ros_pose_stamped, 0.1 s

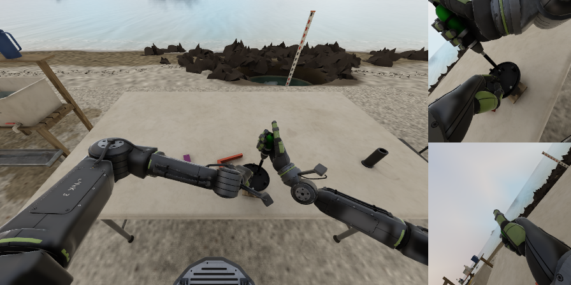R 479 -136 237, 33 92 23, 92 -37 15, 0, tips 66 95 79, 22 47 83, 5 38 74, -11 37 73, -28 43 74. L 388 -104 61, 2 -3 -100, -87 50 -3, 0, tips 33 -78 95, 29 -110 121, 5 -40 64, -9 -38 59, -22 -37 55. Base. Head 0 45. Camera 102 -1 592, 71 0 -71, 0 -100 0
right_pose: {position: {x: 0.4785, y: -0.1360, z: 0.2373}, orientation: {x: -0.479, y: -0.394, z: -0.673, w: 0.402}}
right_gripper: {position: 0.0000}
right_thumb: {thumb_x: 0.0664, thumb_y: 0.0947, thumb_z: 0.0793}
right_index: {index_x: 0.0218, index_y: 0.0474, index_z: 0.0828}
right_middle: {middle_x: 0.0053, middle_y: 0.0384, middle_z: 0.0740}
right_ring: {ring_x: -0.0109, ring_y: 0.0374, ring_z: 0.0726}
right_little: {little_x: -0.0279, little_y: 0.0432, little_z: 0.0737}
left_pose: {position: {x: 0.3876, y: -0.1036, z: 0.0607}, orientation: {x: -0.501, y: 0.865, z: -0.017, w: 0.003}}
left_gripper: {position: 0.0000}
left_thumb: {thumb_x: 0.0330, thumb_y: -0.0777, thumb_z: 0.0947}
left_index: {index_x: 0.0290, index_y: -0.1103, index_z: 0.1211}
left_middle: {middle_x: 0.0054, middle_y: -0.0404, middle_z: 0.0642}
left_ring: {ring_x: -0.0095, ring_y: -0.0380, ring_z: 0.0586}
left_little: {little_x: -0.0218, little_y: -0.0371, little_z: 0.0546}
base: {forward: 0.0000, left: 0.0000, turn_left: 0.000}
head: {pan: 0.001, tilt: 0.786}

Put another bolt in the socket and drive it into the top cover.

right_pose: {position: {x: 0.4787, y: -0.1371, z: 0.2381}, orientation: {x: -0.479, y: -0.393, z: -0.674, w: 0.403}}
right_thumb: {thumb_x: 0.0638, thumb_y: 0.0959, thumb_z: 0.0798}
right_index: {index_x: 0.0218, index_y: 0.0476, index_z: 0.0818}
right_middle: {middle_x: 0.0051, middle_y: 0.0404, middle_z: 0.0725}
right_ring: {ring_x: -0.0110, ring_y: 0.0384, ring_z: 0.0699}
right_little: {little_x: -0.0279, little_y: 0.0431, little_z: 0.0724}
left_pose: {position: {x: 0.3848, y: -0.1016, z: 0.0544}, orientation: {x: -0.500, y: 0.866, z: -0.001, w: -0.003}}
left_thumb: {thumb_x: 0.0331, thumb_y: -0.0779, thumb_z: 0.0938}
left_index: {index_x: 0.0280, index_y: -0.1005, index_z: 0.1241}
left_middle: {middle_x: 0.0053, middle_y: -0.0402, middle_z: 0.0645}
left_ring: {ring_x: -0.0096, ring_y: -0.0384, ring_z: 0.0591}
left_little: {little_x: -0.0217, little_y: -0.0371, little_z: 0.0545}
base: {forward: 0.0000, left: -0.0001, turn_left: 0.000}
